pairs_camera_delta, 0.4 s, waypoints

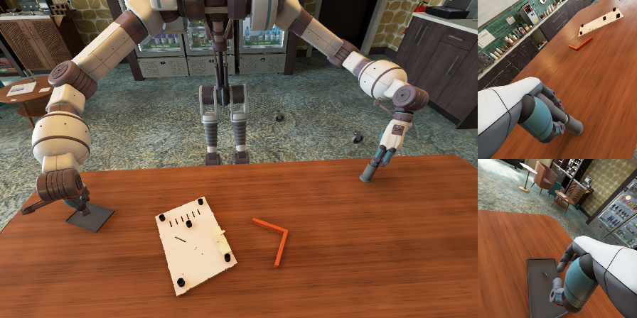R -574 182 809, 3 73 68, -59 -54 61, 6, tips 24 39 133, 26 77 136, 8 54 93. L 571 4 877, 5 72 69, 45 -64 63, 13, tips 22 -39 153, 36 -80 155, 8 -65 151. Base. Camera 1487, -2 -73 -68

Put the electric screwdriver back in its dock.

R: position x=+0 y=+0 z=+0 grip=+1 thumb thumb_x=+0 thumb_y=+0 thumb_z=+0 index index_x=+0 index_y=+0 index_z=+0 middle middle_x=+0 middle_y=+0 middle_z=+0 | L: position x=+0 y=+1 z=+1 rotation rx=+0.0 ry=+0.0 rz=+0.0 grip=+4 thumb thumb_x=+0 thumb_y=+2 thumb_z=+0 index index_x=+0 index_y=-2 index_z=+0 middle middle_x=+0 middle_y=-2 middle_z=+0 | base forward=+0 left=+0 turn_left=+0.1
